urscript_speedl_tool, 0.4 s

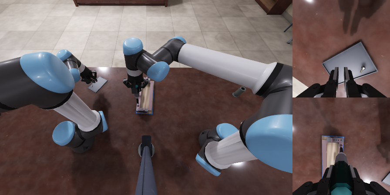R -56 586 395, -2 100 -1, -100 -2 1, 29. L -402 754 586, 23 97 13, -87 26 -42, 11. Camera 847, 0 87 50, 100 0 0

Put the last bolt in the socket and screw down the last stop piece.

speedl(in_tool([0.005, -0.001, 0.020, 0.01, -0.01, 0.00]), a=5) # right
rq_move(198) # right
speedl(in_tool([-0.064, 0.100, 0.057, -0.43, -0.34, 0.68]), a=5) # left
rq_move(222) # left
